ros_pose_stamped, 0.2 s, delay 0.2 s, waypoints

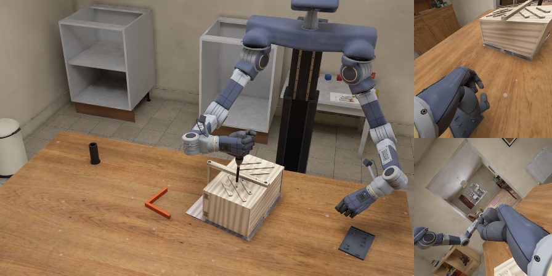R 496 -117 376, -73 69 2, 68 72 12, 0, tips 35 64 103, 20 38 68, 5 36 68, -9 33 63, -22 31 61. L 459 243 87, -29 -30 -91, -71 70 0, 4, tips 17 -33 106, 18 -61 108, 6 -43 74, -10 -40 66, -21 -39 59. Base. Camera 1864 79 1230, -81 -23 -53, -28 96 2
right_pose: {position: {x: 0.4957, y: -0.1174, z: 0.3761}, orientation: {x: -0.219, y: -0.664, z: -0.304, w: 0.648}}
right_gripper: {position: 0.0000}
right_thumb: {thumb_x: 0.0351, thumb_y: 0.0638, thumb_z: 0.1027}
right_index: {index_x: 0.0200, index_y: 0.0377, index_z: 0.0676}
right_middle: {middle_x: 0.0055, middle_y: 0.0363, middle_z: 0.0677}
right_ring: {ring_x: -0.0092, ring_y: 0.0327, ring_z: 0.0633}
right_little: {little_x: -0.0221, little_y: 0.0310, little_z: 0.0606}
left_pose: {position: {x: 0.4590, y: 0.2428, z: 0.0871}, orientation: {x: 0.376, y: -0.902, z: 0.083, w: 0.197}}
left_gripper: {position: 0.0040}
left_thumb: {thumb_x: 0.0174, thumb_y: -0.0331, thumb_z: 0.1061}
left_index: {index_x: 0.0182, index_y: -0.0609, index_z: 0.1082}
left_middle: {middle_x: 0.0061, middle_y: -0.0433, middle_z: 0.0738}
left_ring: {ring_x: -0.0100, ring_y: -0.0402, ring_z: 0.0656}
left_little: {little_x: -0.0210, little_y: -0.0394, little_z: 0.0591}
base: {forward: 0.0000, left: 0.0000, turn_left: 0.000}

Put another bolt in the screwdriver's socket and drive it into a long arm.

right_pose: {position: {x: 0.4620, y: -0.1037, z: 0.3734}, orientation: {x: -0.185, y: -0.760, z: -0.217, w: 0.584}}
right_thumb: {thumb_x: 0.0341, thumb_y: 0.0644, thumb_z: 0.1022}
right_index: {index_x: 0.0204, index_y: 0.0447, index_z: 0.0597}
right_middle: {middle_x: 0.0051, middle_y: 0.0434, middle_z: 0.0597}
right_ring: {ring_x: -0.0107, ring_y: 0.0427, ring_z: 0.0524}
right_little: {little_x: -0.0225, little_y: 0.0411, little_z: 0.0476}
left_pose: {position: {x: 0.4601, y: 0.2427, z: 0.0872}, orientation: {x: 0.372, y: -0.903, z: 0.082, w: 0.199}}
left_gripper: {position: 0.0042}
left_thumb: {thumb_x: 0.0173, thumb_y: -0.0329, thumb_z: 0.1061}
left_index: {index_x: 0.0184, index_y: -0.0612, index_z: 0.1082}
left_middle: {middle_x: 0.0058, middle_y: -0.0439, middle_z: 0.0737}
left_ring: {ring_x: -0.0100, ring_y: -0.0402, ring_z: 0.0653}
left_little: {little_x: -0.0215, little_y: -0.0394, little_z: 0.0585}
base: {forward: 0.0000, left: 0.0001, turn_left: 0.000}
